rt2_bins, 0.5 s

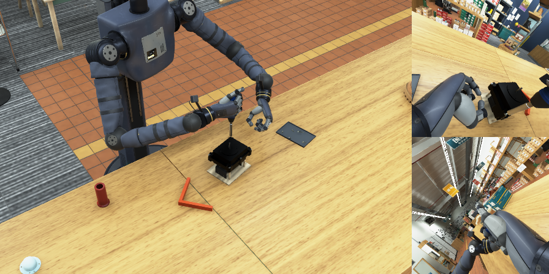R 510 50 293, -26 96 10, 96 25 13, 0, tips 66 95 79, 21 41 78, 5 39 76, -11 36 74, -29 44 76. L 579 75 121, -15 -85 -51, -98 9 15, 4, tips 17 -33 107, 18 -61 108, 6 -43 74, -10 -40 66, -21 -39 59. Base. Camera 1391 -1172 1415, -48 56 -67, 76 64 -1

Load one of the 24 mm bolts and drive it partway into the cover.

0 127 129 130 128 128 128 255 128 128 128 128 128 128 128 128 128 128 128 128 128 128 128 128 128 128 128 128 128 246 128 128 128 128 128 128 128 128 128 128 128 128 128 128 128 128 128 128
